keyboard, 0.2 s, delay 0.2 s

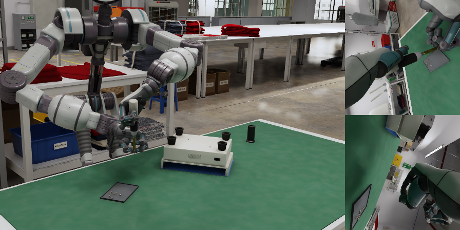R -136 586 1607, 11 17 -98, 99 -12 9, 0, tips 24 50 133, 28 66 135, 9 55 85. L -133 460 1510, 7 67 -74, 98 -18 -7, 0, tips 84 -118 98, 31 -52 101, 7 -52 91. Base. Camera 715, 1 26 97, 100 -3 0

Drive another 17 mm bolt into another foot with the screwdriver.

L> a7 r5 w9 k4 e5 j1
